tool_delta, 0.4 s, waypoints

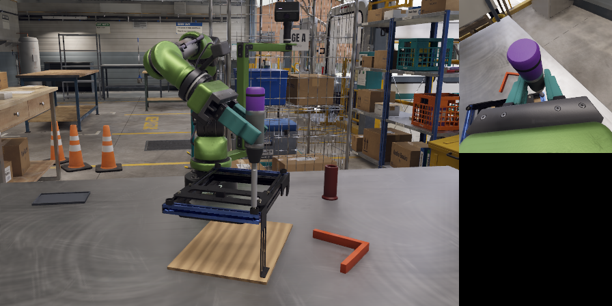R 46 140 771, 77 57 -27, -34 1 -94, 35. Camera 431, 0 22 97, 100 0 0

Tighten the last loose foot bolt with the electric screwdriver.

R496500503500500500465
